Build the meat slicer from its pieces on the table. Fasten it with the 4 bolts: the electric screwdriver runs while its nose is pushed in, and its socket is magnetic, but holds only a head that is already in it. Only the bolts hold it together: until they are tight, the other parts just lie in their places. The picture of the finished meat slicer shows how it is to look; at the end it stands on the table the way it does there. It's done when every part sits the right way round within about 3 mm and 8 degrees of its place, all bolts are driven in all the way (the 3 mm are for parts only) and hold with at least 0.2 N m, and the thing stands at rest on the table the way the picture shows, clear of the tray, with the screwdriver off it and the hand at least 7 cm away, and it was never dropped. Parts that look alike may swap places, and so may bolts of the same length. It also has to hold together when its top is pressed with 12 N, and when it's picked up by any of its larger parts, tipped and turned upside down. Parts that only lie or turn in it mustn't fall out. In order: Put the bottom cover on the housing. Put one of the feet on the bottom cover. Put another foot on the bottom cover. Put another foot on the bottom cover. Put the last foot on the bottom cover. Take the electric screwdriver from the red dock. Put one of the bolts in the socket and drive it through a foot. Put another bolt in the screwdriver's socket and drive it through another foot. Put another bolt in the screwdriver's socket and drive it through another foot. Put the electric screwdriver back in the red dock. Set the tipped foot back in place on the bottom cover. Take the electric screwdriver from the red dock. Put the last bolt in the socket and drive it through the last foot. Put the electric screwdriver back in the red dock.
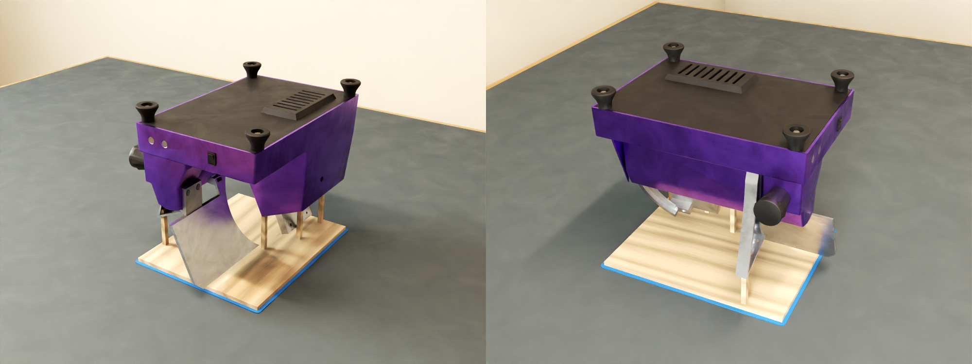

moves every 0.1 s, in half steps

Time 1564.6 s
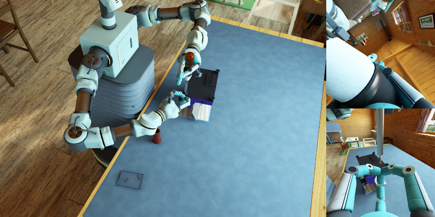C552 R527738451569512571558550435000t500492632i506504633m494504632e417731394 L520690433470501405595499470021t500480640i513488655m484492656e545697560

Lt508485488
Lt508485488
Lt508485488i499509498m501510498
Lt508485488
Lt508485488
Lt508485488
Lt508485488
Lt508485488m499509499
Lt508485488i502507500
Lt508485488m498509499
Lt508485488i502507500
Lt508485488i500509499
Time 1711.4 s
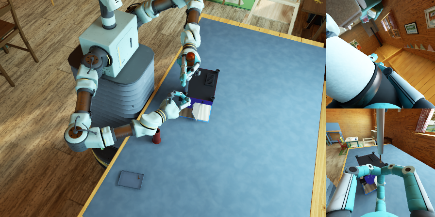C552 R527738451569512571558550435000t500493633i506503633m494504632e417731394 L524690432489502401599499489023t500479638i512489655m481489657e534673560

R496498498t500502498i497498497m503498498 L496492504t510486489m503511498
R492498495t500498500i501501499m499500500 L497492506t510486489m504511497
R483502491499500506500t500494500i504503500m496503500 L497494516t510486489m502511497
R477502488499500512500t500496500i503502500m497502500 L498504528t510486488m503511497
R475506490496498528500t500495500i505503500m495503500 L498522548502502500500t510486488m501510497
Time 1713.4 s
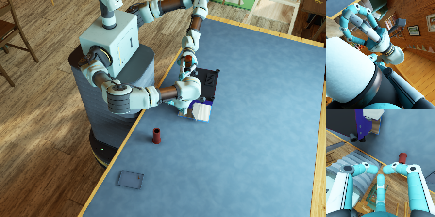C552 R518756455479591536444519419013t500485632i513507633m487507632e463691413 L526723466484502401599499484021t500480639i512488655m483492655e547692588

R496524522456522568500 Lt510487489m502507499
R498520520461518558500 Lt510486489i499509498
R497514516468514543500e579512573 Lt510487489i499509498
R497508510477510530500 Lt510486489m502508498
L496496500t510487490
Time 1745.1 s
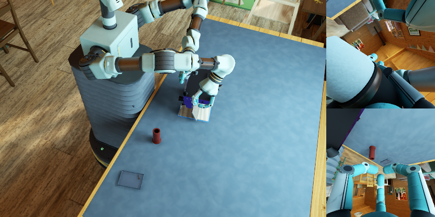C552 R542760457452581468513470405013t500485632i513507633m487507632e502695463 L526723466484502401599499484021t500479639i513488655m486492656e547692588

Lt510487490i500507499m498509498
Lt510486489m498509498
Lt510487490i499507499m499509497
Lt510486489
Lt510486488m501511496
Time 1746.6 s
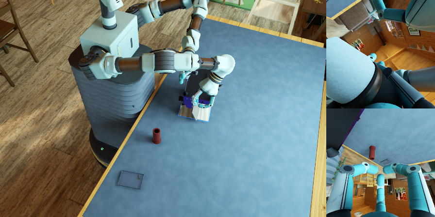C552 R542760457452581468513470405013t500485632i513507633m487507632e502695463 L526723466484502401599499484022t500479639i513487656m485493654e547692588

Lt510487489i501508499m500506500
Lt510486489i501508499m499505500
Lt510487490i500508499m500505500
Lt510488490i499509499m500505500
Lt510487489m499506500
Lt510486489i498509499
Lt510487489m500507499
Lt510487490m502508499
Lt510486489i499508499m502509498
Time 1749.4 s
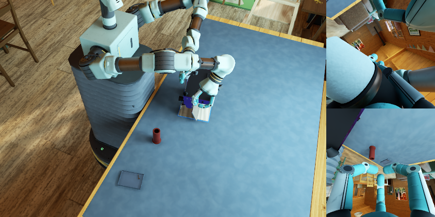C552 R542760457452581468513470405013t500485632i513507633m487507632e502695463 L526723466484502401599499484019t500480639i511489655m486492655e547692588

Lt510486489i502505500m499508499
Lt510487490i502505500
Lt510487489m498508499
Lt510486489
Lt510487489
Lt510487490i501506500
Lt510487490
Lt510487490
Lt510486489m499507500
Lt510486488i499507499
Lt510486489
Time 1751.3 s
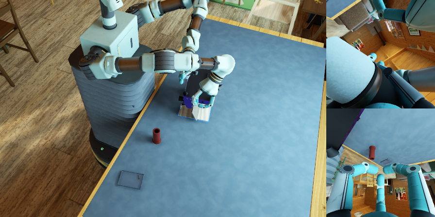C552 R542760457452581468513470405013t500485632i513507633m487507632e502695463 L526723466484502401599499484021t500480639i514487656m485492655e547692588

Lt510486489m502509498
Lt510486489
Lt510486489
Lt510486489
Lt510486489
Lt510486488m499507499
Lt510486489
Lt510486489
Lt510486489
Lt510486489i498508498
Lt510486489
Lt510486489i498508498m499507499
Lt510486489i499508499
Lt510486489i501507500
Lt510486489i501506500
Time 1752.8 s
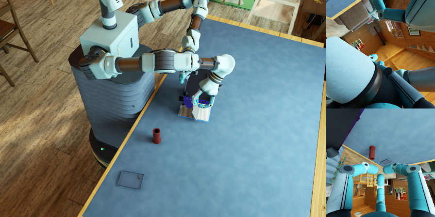C552 R542760457452581468513470405013t500485632i513507633m487507632e502695463 L526723466484502401599499484019t500480639i512488655m486493655e547692588

Lt510486488
Lt510486489i500507499m499507500
Lt510486489
Lt510486489m498507500
Lt510486489m498507499
Lt510486489m501509499
Lt510486489
Lt510486488m500508499
Lt510486488m502510498
Lt510486489m503510498
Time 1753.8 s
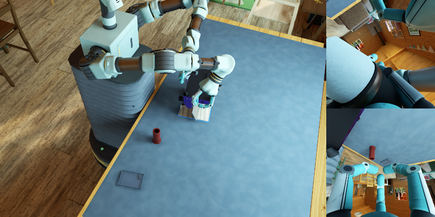C552 R542760457452581468513470405013t500485632i513507633m487507632e502695463 L526723466484502401599499484023t500478638i511489655m482491656e547692588

Lt510487490
Lt510487489
Lt510486489
Lt510487489i501506500
Lt510487490
Lt510487490i501506500m501509498
Lt510486489i501507500
Lt510486489m501509498
Lt510486489
Lt510486488m500508499
Lt510486489i497509498m500508499
Lt510486489
Lt510486489m500507499
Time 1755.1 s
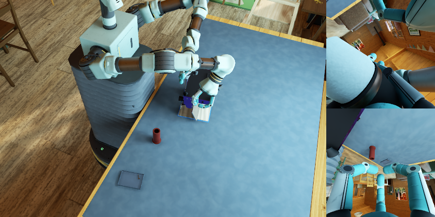C552 R542760457452581468513470405013t500485632i513507633m487507632e502695463 L526723466484502401599499484021t500479639i514487656m486493655e547692588

Lt510486489m499507499
Lt510486489
Lt510486489
Lt510486489
Lt510486489
Lt510486488
Lt510486489
Lt510486489
Lt510487489m499507500
Lt510486489m498507500
Lt510487489i501506500
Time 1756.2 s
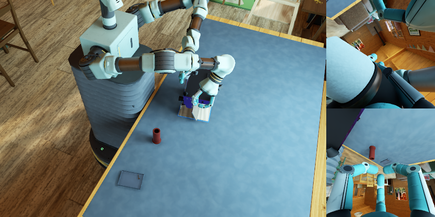C552 R542760457452581468513470405013t500485632i513507633m487507632e502695463 L526723466484502401599499484023t500479638i512488655m482490657e547692588

Lt510487490m499507499
Lt510487489i501507500m502509498
Lt510487490m503510498
Lt510487489m504510498
Lt510487490i500507499m504510498
Lt510487489m504510497
Lt510487490i499508499
Lt510487489i498509499m503510497
Lt510486489i497509499m502509497
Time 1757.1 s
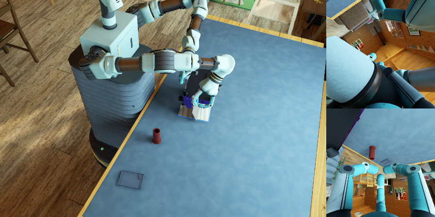C552 R542760457452581468513470405013t500485632i513507633m487507632e502695463 L526723466484502401599499484024t500479639i514487656m483491656e547692588

Lt510487490m503511496
Lt510487490i499508499m501510497
Lt510486489i498509499
Lt510486489i496510498m500508496
Lt510486488m498507498
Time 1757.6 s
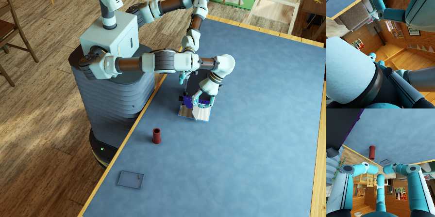C552 R542760457452581468513470405013t500485632i513507633m487507632e502695463 L526723466484502401599499484021t500480640i515486656m487494654e547692588

Lt510486489i496510498m496505499
Lt510486489i496510497m493503502
Lt510486489i498510498m492502502
Lt510486489i496511497
Lt510486489i498510498
Lt510486489i497511497m496503501
Lt510486489i499510497
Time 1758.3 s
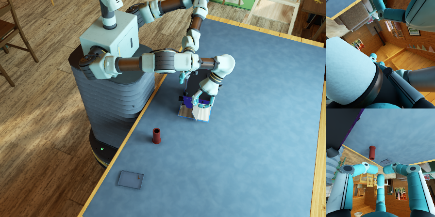C552 R542760457452581468513470405013t500485632i513507633m487507632e502695463 L526723466484502401599499484022t500480640i513487656m484493654e547692588

Lt510486488i497511496
Lt510486489i501509497m499505500
Lt510486489i501507497m500506500
Lt510486489i502506498m501507499
Lt510486489i504505500m503508499
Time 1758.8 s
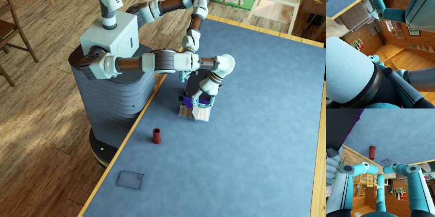C552 R542760457452581468513470405013t500485632i513507633m487507632e502695463 L526723466484502401599499484017t500480639i508492651m484491655e547692588

Lt510487489i506504501
Lt510486489i506503502
Lt510487489i504504501m501509498
Lt510487489i505503502m503510498
Lt510487489i502504501m501509498
Lt510488490i503504501m501509498
Lt510488491
Lt510488491i501505500m499508499
Lt511487489m500509499
Lt510486489i500505500m499509499
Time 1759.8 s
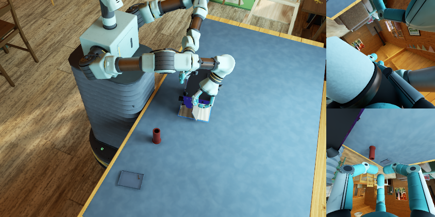C552 R542760457452581468513470405013t500485632i513507633m487507632e502695463 L526723466484502401599499484019t500480640i513488655m487492655e547692588

Lt510487489m499508499
Lt510487490m499508499
Lt510486489m498508499
Lt510487489i501506500
Lt510486489
Lt510487489i501506500
Lt510487490i500506500m499507499
Lt510486489
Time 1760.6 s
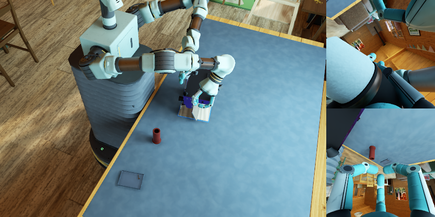C552 R542760457452581468513470405013t500485632i513507633m487507632e502695463 L526723466484502401599499484023t500479638i515486656m485493655e547692588

Lt510486489
Lt510486489i496509498
Lt510486489i496510498
Lt510486489
R495498494 Lt510486488i499509499
R495496488 L496494500t510486488
R492492477500502498500 L496492500t510486489m500507500
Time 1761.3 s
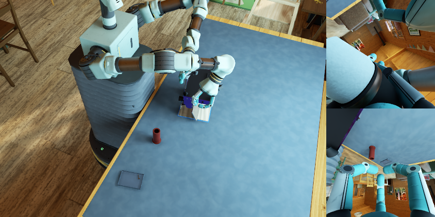C552 R542760457452581468513470405013t500485632i513507633m487507632e502695463 L526723467484502401599499484022t500478638i513487656m485493655e547692588

R489488467500506496500e496504474 L496488500t511487490
R482484453495518488500 L496486498t511487489m500507499
R471480440490532479500 L496484498t510486489m500508499
R458476431483552465500 L496486498t510487489m503510498
R445472427480570456500 L496488498t510487490i498509498
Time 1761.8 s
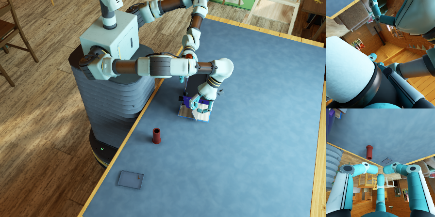C552 R539757447455585471495465406013t500485632i513507633m487507632e496692451 L526721467484502401599499484025t500479639i513487656m481490657e547691588

R438470429479584450500 Lt510486489m504510498
R434468436481592449500 Lt510487490
R427466452484596451500 L496494500t510486489
R421466471486598453500 L496490502t510486488i499508499m503510498
R413468492490600455500e390514391 L496480504t510486489m503510497
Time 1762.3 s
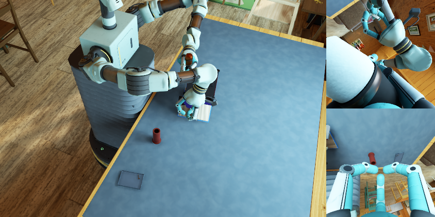C552 R526751435472594482431467435013t500485632i513507633m487507632e475686424 L526720466484502401599499484021t500480639i511489654m482490656e546691589

R408470508494604456500 L494468505t510486489i500508499
R403470517498606460500 L494456503t511486489i501507500m502510497
R401472521503606464500 L494448503t510486489m504511497e489472507
R405472520507600469500 L496446502t510486489i501507500m502510497
R413474520510590473500 L498450500t510486488i500507499m503511496
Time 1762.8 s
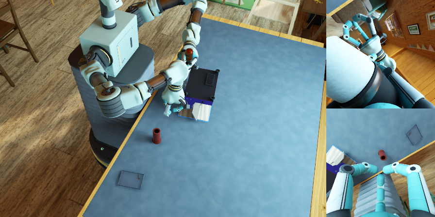C552 R508746438492600494400492499013t500485632i513507633m487507632e452692406 L525712466484502401599499484022t500480640i513487656m484491656e545686590

R433478516508570481500 L498460500t510486489m501510496
R453484512507550487500 L500470500t510486489m500509497
R475490508503530494500 L506480499t511486489m497507498
L512488495502498498500t511486489m495505499
R494496505 L517496490504498496500t510487489m495505500
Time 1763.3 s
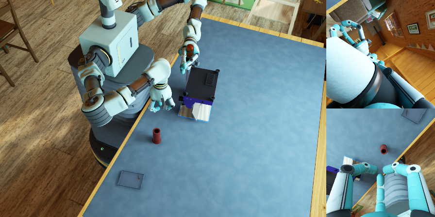C552 R499743440501600500406501534013t500485632i513507633m487507632e441696401 L527707466484502401599499484018t500480639i512488655m488494653e544684591

L521498486504498496500t510486489i501507500m493504501
L525500484504496496500t510487489m496506501e503508484
L526500482504496496500t510487490m493504501
L530500479504496496500t511486489m495504501
L534498479504498496500t511487489m496505500
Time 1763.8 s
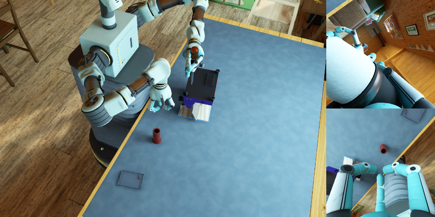C552 R498743440501600500406501534013t500485632i513507633m487507632e441696401 L531707462486504401599496486022t500479639i515487656m484493654e545686588

L536500479504498496500t510486489m497505500
L540500480504498496500t510487489i498509498
L541500482504498498500t510487490m498505500
L541500484504498498500t511486489
L543502488504498500500t511487489i500507499m499506500
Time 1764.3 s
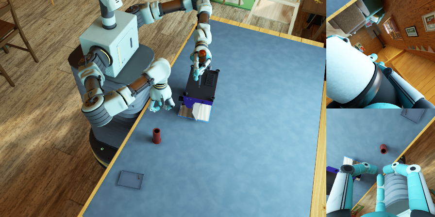C552 R498743440501600500406501534013t500485632i513507633m487507632e441696401 L540708457487506401599494486021t500479639i512488655m483492655e549699586

L543502492t510486489i499508499m500507500
L542504496502500502500t510487489i501507500m501507499
L538504501502502502500t510487490m504508498
L536502503500504502500t511486489m504509498
L537502505500504502500t511486489
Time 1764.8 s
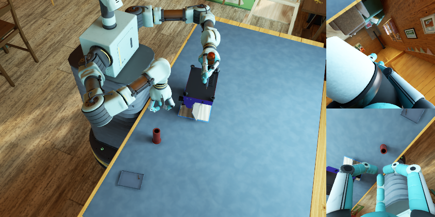C552 R498743440501600500406501534013t500485632i513507633m487507632e441696401 L550710456486507401599495486021t500480640i513487656m485492655e552718583

L535502505498504502500t510486489
L533504505498502504500t510486488
L529504505498502504500t510486488i498508499
L527506508498502504500t510486489
L523504510498504502500t511487490
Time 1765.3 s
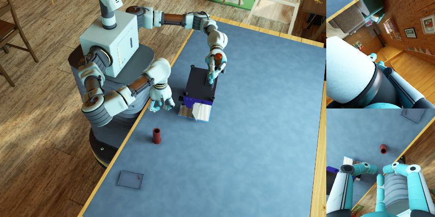C552 R498743440501600500406501534013t500485632i513507633m487507632e441696401 L556711456484505401599498484022t500478638i514487656m485492655e552728581

L521502510498502502500t511486489i499507499
L513500507498502502500t511486489
L507498505t510486489
Lt510486489i498508498
Lt510486489
